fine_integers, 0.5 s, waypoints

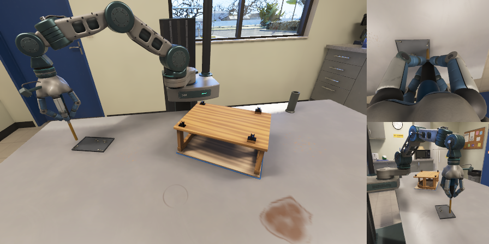R 377 -526 152, 0 0 -100, -87 -48 0, 18, tips 0 -18 155, 19 0 155, 0 18 155, -19 0 155. Base. Camera 1024 -125 448, -86 10 -51, 14 99 -4
37695,-52565,15189,-27043,15944,88,1788,0,-1843,15485,1873,0,15508,0,1845,15525,-1856,0,15517,0,0,0

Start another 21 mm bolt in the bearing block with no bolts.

37611,-51867,14145,-24218,20073,56,301,100,143,14300,-1627,-100,12808,400,-1155,13523,1344,-100,13317,8,-3,0
